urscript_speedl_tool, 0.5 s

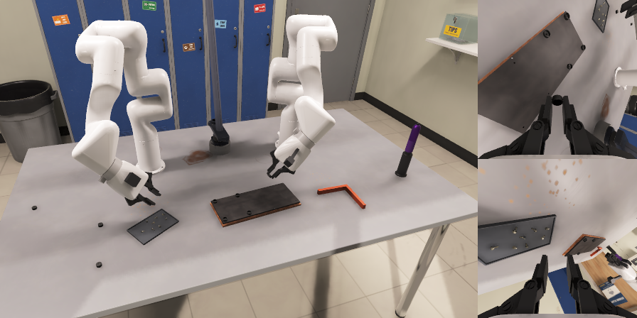R -283 715 884, 65 75 11, 42 -48 77, 28. L 147 699 1024, -63 76 -13, -75 -57 32, 16. Camera 816, 1 54 84, 100 -2 0

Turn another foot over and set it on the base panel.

speedl(in_tool([0.137, -0.148, -0.102, 0.60, 0.34, -0.07]), a=5) # right
rq_move(173) # right
speedl(in_tool([-0.056, -0.034, 0.000, 0.52, -0.44, -0.06]), a=5) # left
rq_move(227) # left
